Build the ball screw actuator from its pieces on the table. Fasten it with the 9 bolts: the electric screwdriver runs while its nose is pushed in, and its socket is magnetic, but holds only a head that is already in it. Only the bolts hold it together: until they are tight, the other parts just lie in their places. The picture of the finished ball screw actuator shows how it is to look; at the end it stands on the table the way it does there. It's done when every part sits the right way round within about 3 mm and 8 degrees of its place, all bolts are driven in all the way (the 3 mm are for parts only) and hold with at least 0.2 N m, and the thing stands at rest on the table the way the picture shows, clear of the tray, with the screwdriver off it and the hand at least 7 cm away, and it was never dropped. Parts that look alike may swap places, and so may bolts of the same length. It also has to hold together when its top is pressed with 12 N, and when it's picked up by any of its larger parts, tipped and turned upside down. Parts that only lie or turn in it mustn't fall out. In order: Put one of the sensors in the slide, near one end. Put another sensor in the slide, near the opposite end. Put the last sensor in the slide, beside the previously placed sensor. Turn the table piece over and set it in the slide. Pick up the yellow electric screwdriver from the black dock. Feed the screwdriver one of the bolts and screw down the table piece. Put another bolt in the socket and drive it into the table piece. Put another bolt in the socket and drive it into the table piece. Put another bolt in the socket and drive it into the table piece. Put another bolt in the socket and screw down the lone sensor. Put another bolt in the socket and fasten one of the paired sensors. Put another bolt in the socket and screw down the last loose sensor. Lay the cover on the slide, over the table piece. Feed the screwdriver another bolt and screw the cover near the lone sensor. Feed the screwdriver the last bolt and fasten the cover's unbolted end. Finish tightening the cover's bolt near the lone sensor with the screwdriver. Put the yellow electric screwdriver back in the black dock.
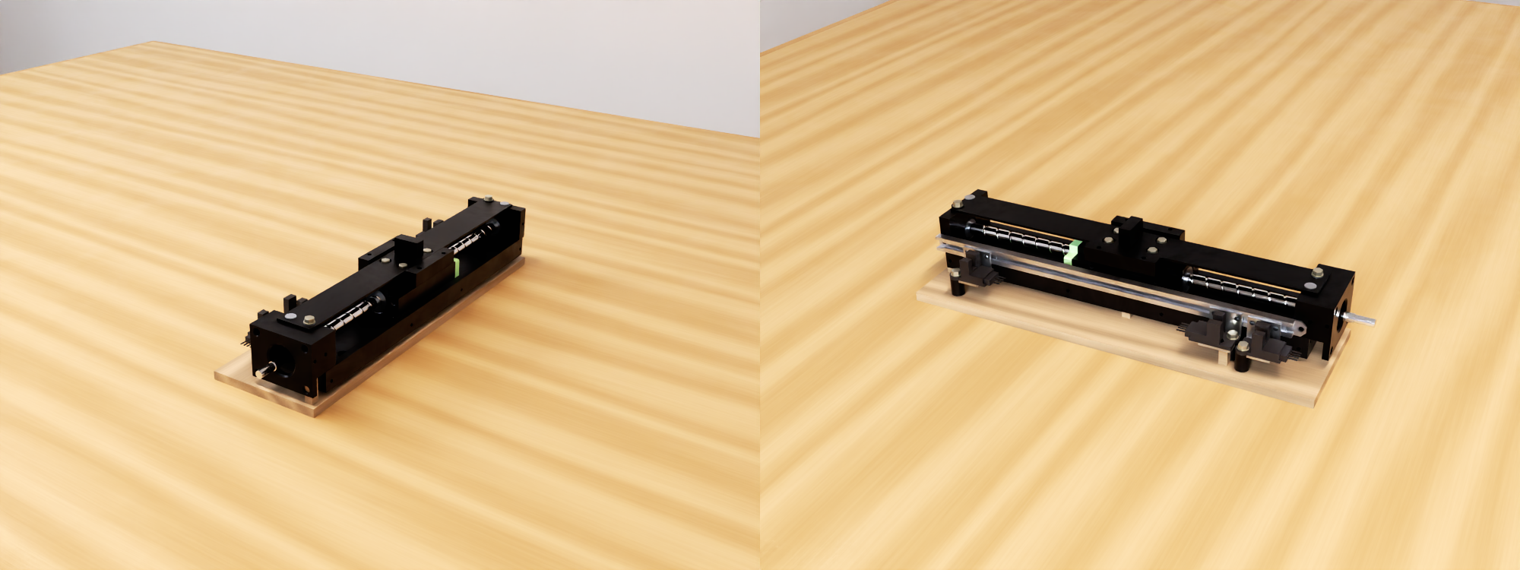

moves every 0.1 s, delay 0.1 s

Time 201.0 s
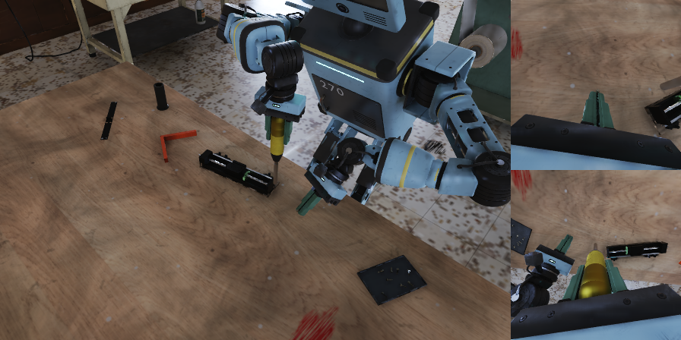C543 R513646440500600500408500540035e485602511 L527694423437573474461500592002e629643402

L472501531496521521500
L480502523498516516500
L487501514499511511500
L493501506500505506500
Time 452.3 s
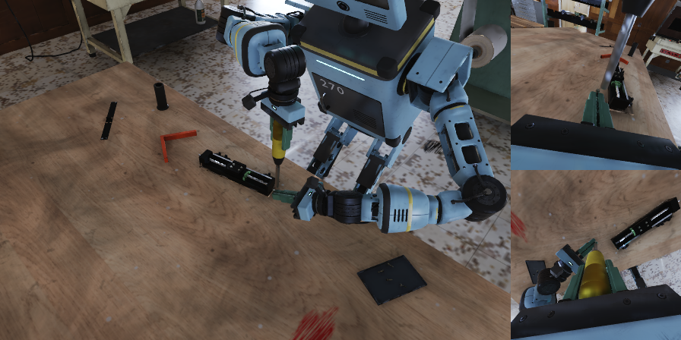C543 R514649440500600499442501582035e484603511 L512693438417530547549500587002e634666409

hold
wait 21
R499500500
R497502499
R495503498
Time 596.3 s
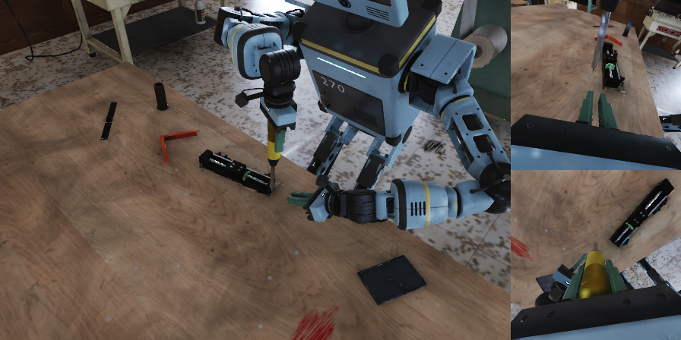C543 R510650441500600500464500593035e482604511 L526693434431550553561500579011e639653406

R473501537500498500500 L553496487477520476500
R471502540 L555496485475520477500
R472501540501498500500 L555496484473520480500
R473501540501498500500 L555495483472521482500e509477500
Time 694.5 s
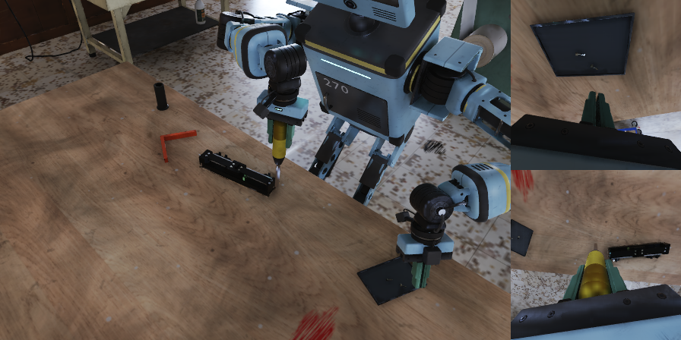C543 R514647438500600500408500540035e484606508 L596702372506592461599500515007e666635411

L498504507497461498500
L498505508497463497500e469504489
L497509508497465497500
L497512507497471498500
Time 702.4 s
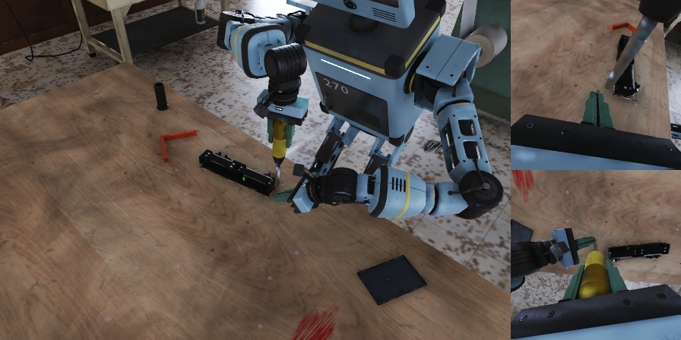C543 R514647438500600500408500540035e484605508 L513693434431562538548500588002e628661408

R501500499500511500500
R502501497500520500500
R503501497500526500500
R503501497499528500500
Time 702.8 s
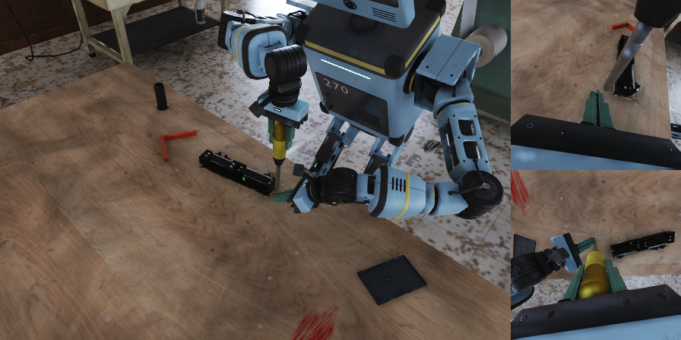C543 R514647437500600500419500559035e485605508 L513693434431562538548500588002e628661408

R502500498499523500500
R501500500500515500500
R500499500500507500500
R500499500500502500500
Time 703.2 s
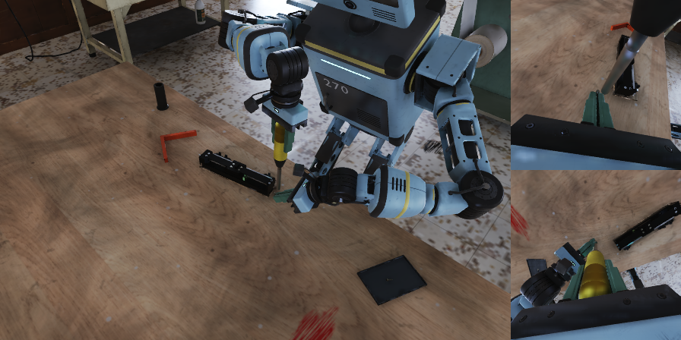C543 R515648437500600500441500580035e485605507 L513693434431562538548500588002e628661408

hold
hold
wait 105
R498500498
R495502497
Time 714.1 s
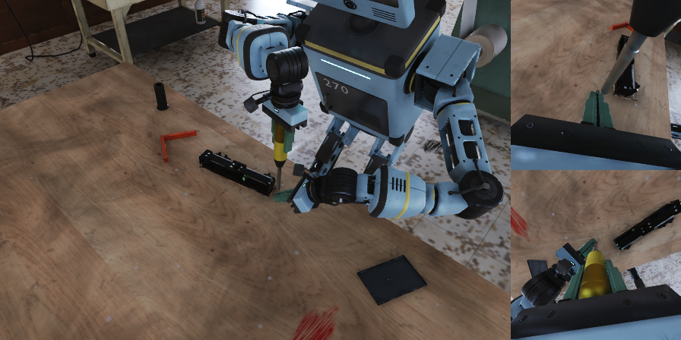C543 R515648437500600499441500581035e485605507 L513693434431562538548500588002e628661408

R495504497
R497504498
R499504499 L501499500
R500503500
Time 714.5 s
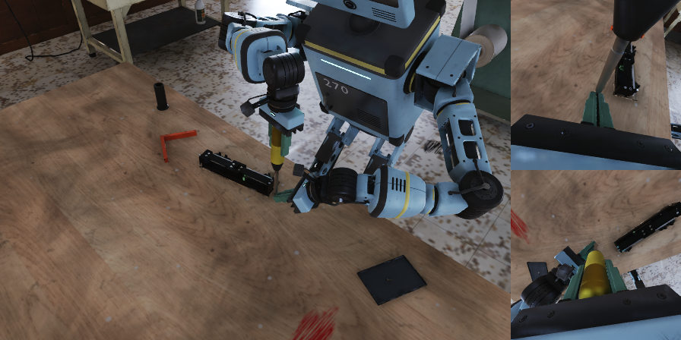C543 R513650435500600500441500581035e485606507 L513693434431562538548500588002e628661408

hold
R499499500
hold
hold
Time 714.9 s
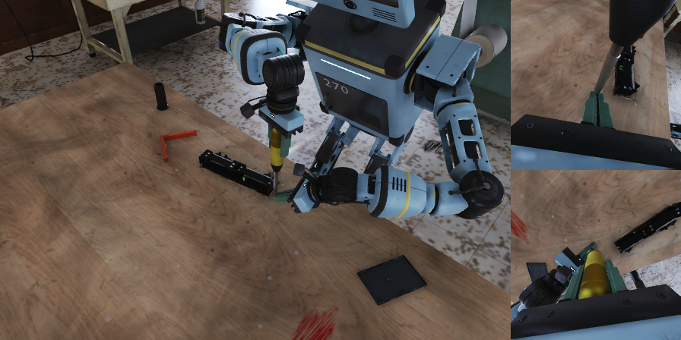C543 R513651435500600500441500581035e485606507 L514693434431562538548500588002e629660408

R501499501
hold
hold
R500499501
hold
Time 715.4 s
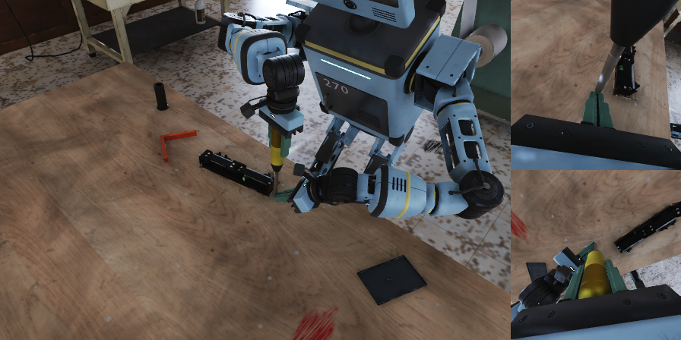C543 R513651436500600500441500581035e485606507 L514693434431562538548500588002e629660408

R500499500500501500500
R500499500500503500500
R501500500500505500500
R501500500500509500500
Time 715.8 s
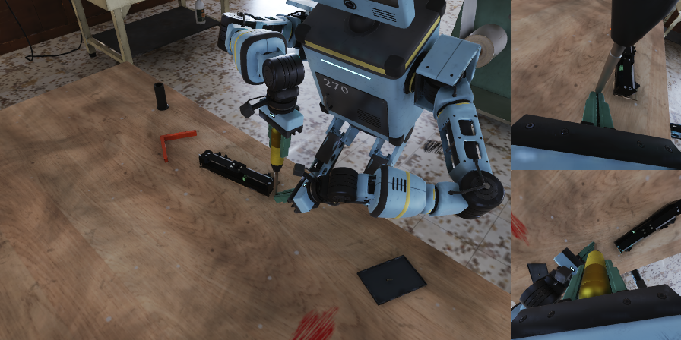C543 R513651436500600499443500583035e485606507 L514693434431562538548500588002e629660408

R501499500500512500500
R500499500500513500500
R500499500500512500500
R500499500500503500500
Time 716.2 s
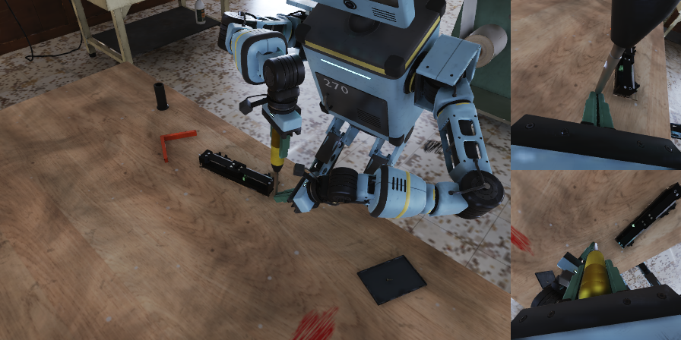C543 R513651435500600499459501591035e485606507 L514693434431562538548500588002e629660407

R500499501501494501500
R500499501501490501500 L500500500
R500500501500491500500
R499500500500495500500
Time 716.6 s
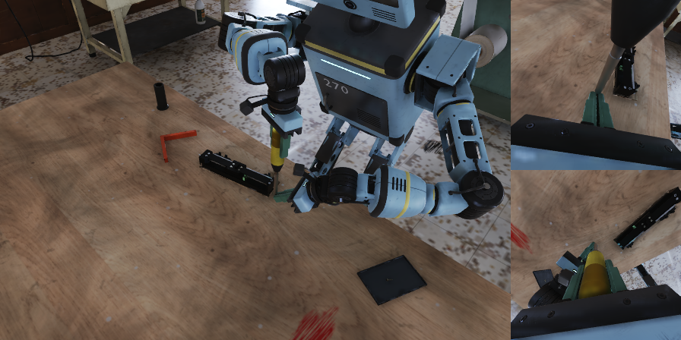C543 R513651436500600500452500588035e485606507 L513693434431562538548500588002e628660408

R499500500
hold
hold
hold
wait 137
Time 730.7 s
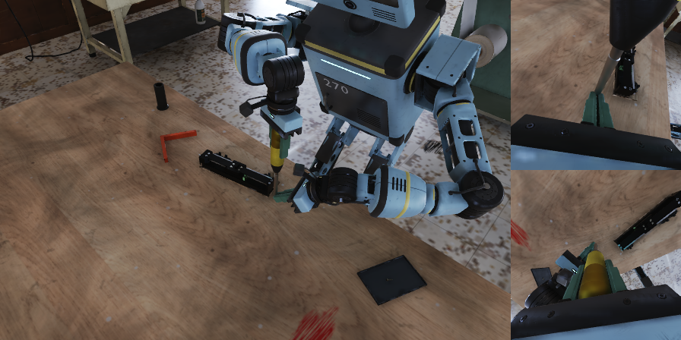C543 R513652435500600499450501586035e485606507 L513693434431561538548500588002e628660408

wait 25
L500501500500500500514
L500501500500500500509
hold
R500499500
L503499498
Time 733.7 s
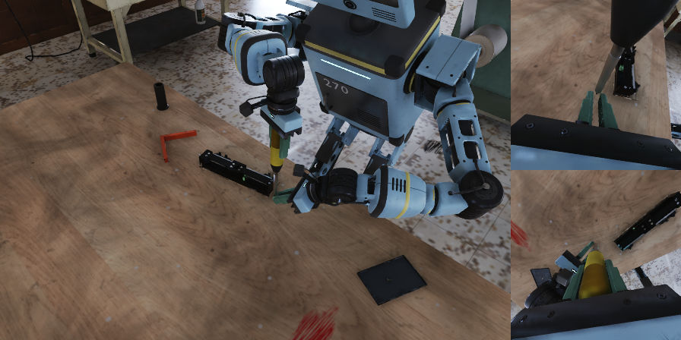C543 R513652436500600500450500586035e485606507 L513693434431561538548500588011e628661408

L510499494500500499500
R500498503 L520502486498497496500
R501495508 L530505479495494491500
R501495516500501500500 L536508473493492486500
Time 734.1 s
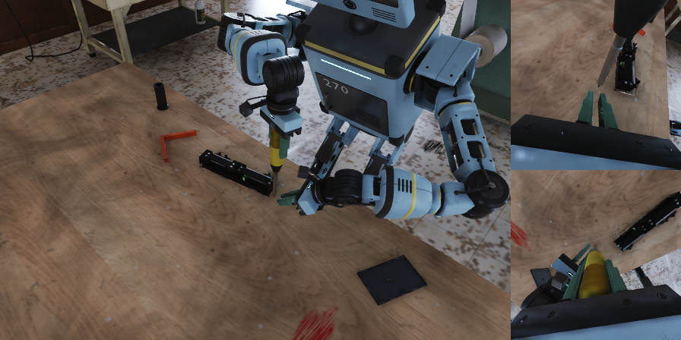C543 R513652436500600500450500586035e485606507 L518694431432564536546500589011e633659407

R501500528500502500500e482494519 L538510470493490484500e521480497
R500504536500503500500 L539510469494489483500
R500505541501503500500 L541508470494490483500
R500507540501503500500 L542507472495490482500
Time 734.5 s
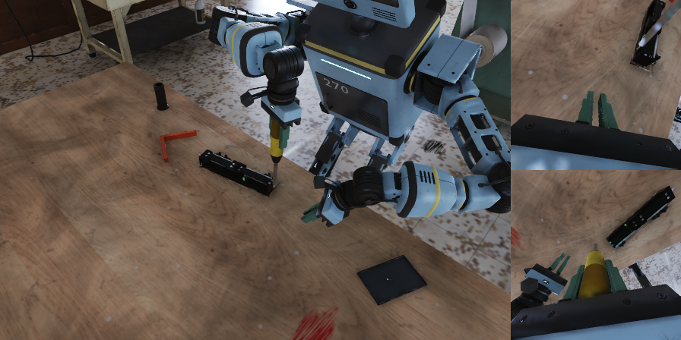C543 R513652447499600499452500588035e477604515 L535697418444581519533500595011e642651406

R498510534500503500500 L542506473496489482500
R497512525 L541506473496490483500
R498511514 L538505474497491484500e509508504
R500509505 L536505474498491484500e505522507
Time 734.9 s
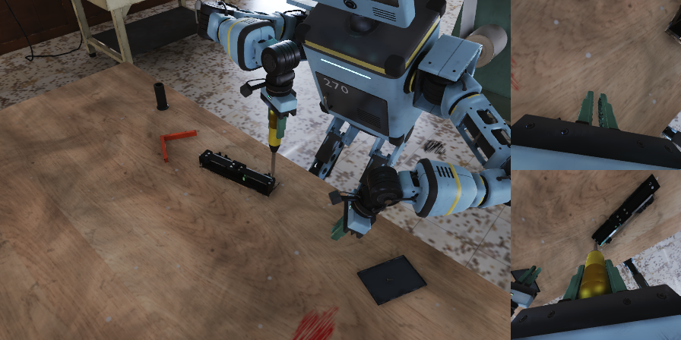C543 R512657462499600499455500590035e468606525 L553700406465594506517500599011e650647407

R500505501 L539508474498491483500e503524507
L542508473499490482500e503517506
L544509474500489482500
L542508475500490482503e502502502
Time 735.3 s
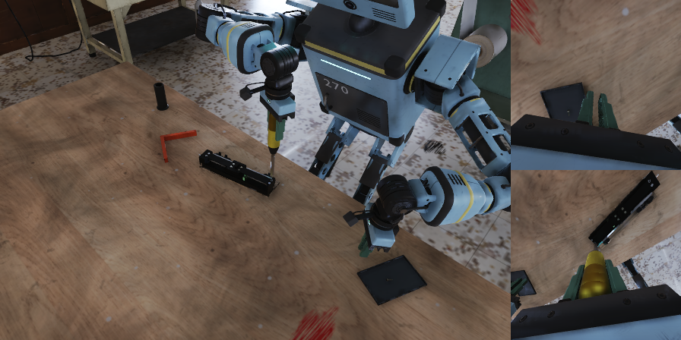C543 R512660463499600500455500590035e467607526 L571703394490599501503500600011e652655409

L537510480500492484500
L528512484501494488496
L516514491501496493500
L506513497
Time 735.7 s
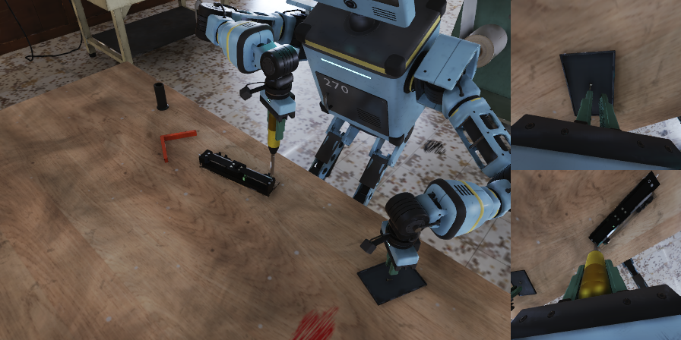C543 R512659463499600500455500590035e467607526 L587707385512599502490500599010e653655410

L501508500
hold
L500500500
hold
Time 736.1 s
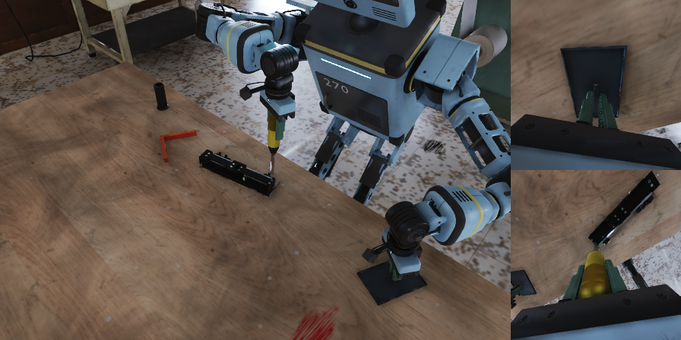C543 R512659463499600500455500590035e467607526 L588711384514599502488500599010e653657410

hold
hold
hold
hold
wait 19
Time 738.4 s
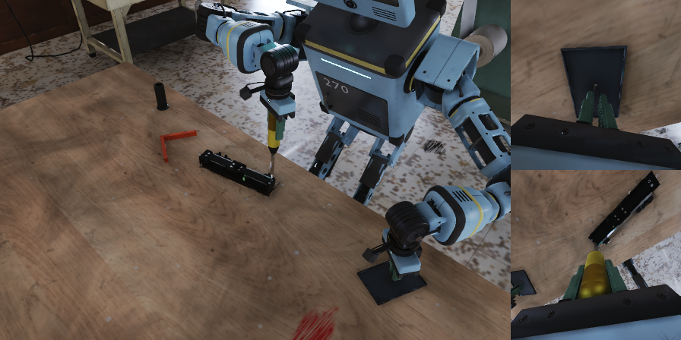C543 R512659463499600500455500590035e467607526 L588711384514599502488500599010e653657410

hold
hold
hold
hold
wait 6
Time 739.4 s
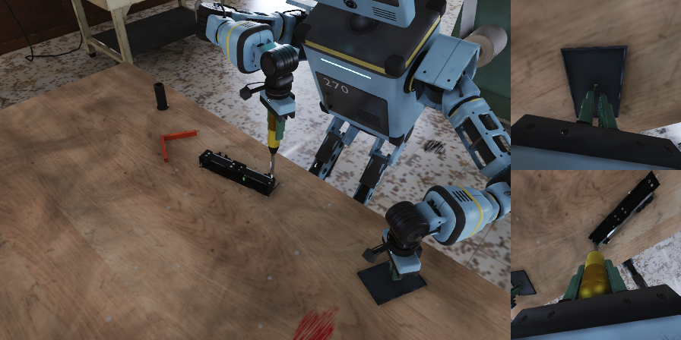C543 R512659463499600500455500590035e467607526 L588711384514599502488500599010e653657410

hold
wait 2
R500501498
R501503497
R501504498
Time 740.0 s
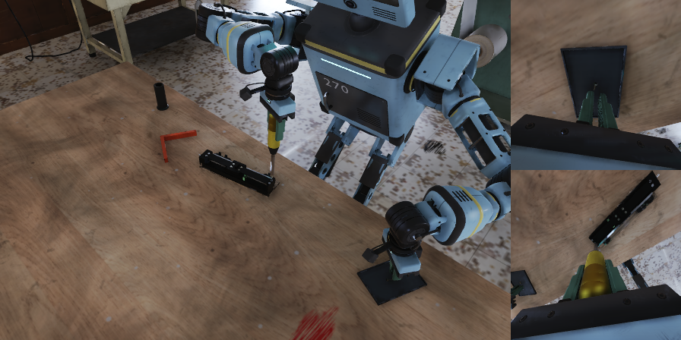C543 R512660463499600500455500589035e467607526 L588711384514599502488500599010e653657410

R501504499
R500503499
R500502499
R499501499
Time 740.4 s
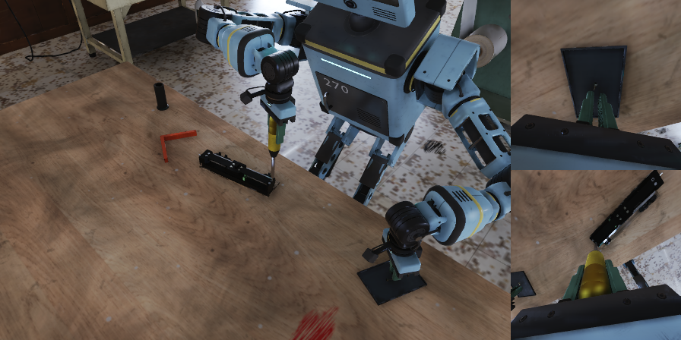C543 R512662462500600500455500590035e468608525 L588711384514599502488500599010e653657410

hold
R500500499
R501500500
R501500501
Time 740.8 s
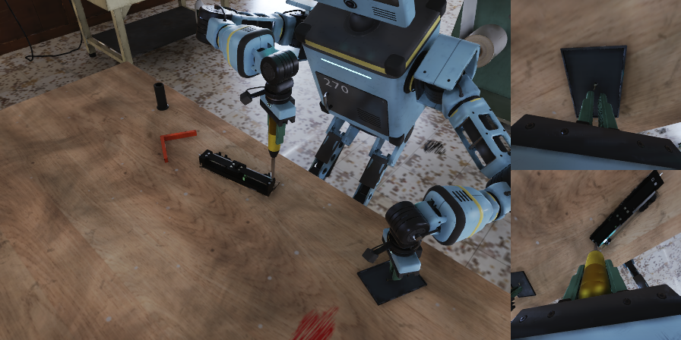C543 R512662462500600500455500590035e468608525 L588711384514599502488500599010e653657410

R500500502
R499500502
R498500501
R498500499
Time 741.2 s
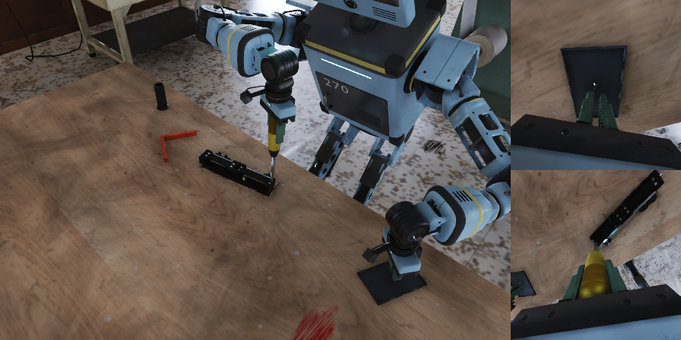C543 R512662462500600499455501589035e467608525 L588711384514599502488500599010e653657410

R499500498501501500500
R501500498
R502499500500500500500
R502499502
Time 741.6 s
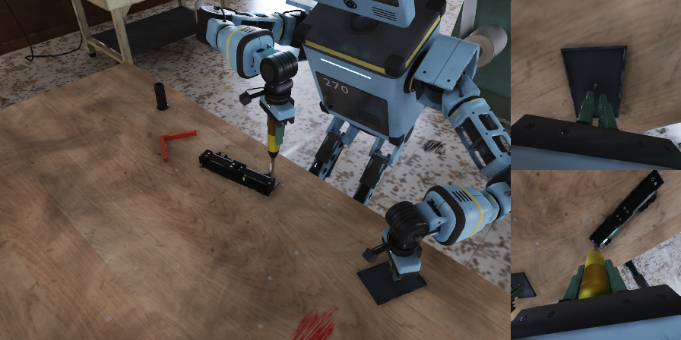C543 R512662462500600500456500590035e468608525 L588711384514599502488500599010e653657410

R500498503
R498499501
R498499499
R501499498
